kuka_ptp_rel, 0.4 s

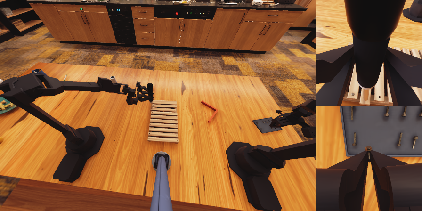R joints -43 -4 129 0 55 118, 267 -662 57, 0 0 -100, 33 -94 0, 2. L joints 36 3 125 101 45 55, 331 96 173, 10 -94 -33, -99 -11 0, 30. Camera -87 8 659, 58 6 -81, 11 -99 0

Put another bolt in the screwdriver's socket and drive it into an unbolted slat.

R: PTP_REL {A1 0.00, A2 -0.24, A3 -0.38, A4 0.00, A5 1.05, A6 0.00}
R: GRIP(0.0)
L: PTP_REL {A1 -0.01, A2 0.00, A3 -0.10, A4 -0.22, A5 0.01, A6 0.35}
L: GRIP(24.7)
